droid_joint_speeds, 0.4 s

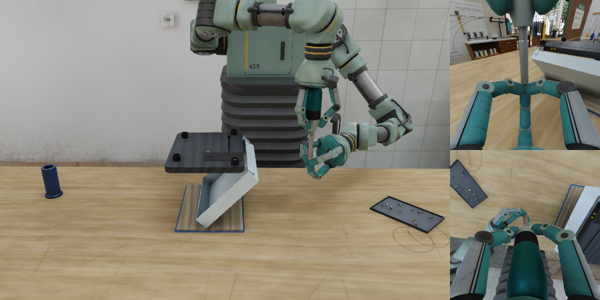R joints 105 -5 -99 61 -105 108 -41, 538 85 241, -2 0 -100, -33 -94 0, 23, tips 0 -19 146, 21 9 146, -13 12 146. L joints 21 39 -41 113 -147 16 -59, 543 81 131, 71 -71 -6, -60 -64 48, 0, tips 0 8 132, 7 -4 132, -6 -3 131. Torso joints 323. Base. Camera 1416 -90 515, -93 -4 -37, -4 100 -1

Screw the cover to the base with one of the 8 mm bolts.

[0.00, -0.02, -0.01, -0.02, -0.02, 0.03, -0.59, 0.94, 0.000, 0.000, 0.000, 0.000, 0.000, 0.000, 0.000, 0.000, 0.000, 0.00, 0.00, 0.00, 0.01, 0.00, 0.00, 0.00, 1.00, 0.000, 0.000, 0.000, 0.000, 0.000, 0.000, 0.000, 0.000, 0.000, -0.002, 0.000, 0.000, 0.000]
